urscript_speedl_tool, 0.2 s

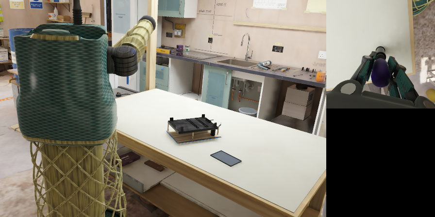R -435 647 2122, -1 100 1, -95 -1 -31, 32. Base. Camera 800, 1 34 94, 100 -4 0

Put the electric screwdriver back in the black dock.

speedl(in_tool([0.000, -0.001, 0.005, 0.00, 0.00, -0.02]), a=5)
rq_move(140)
set_base([0.000, 0.000, 0.00])
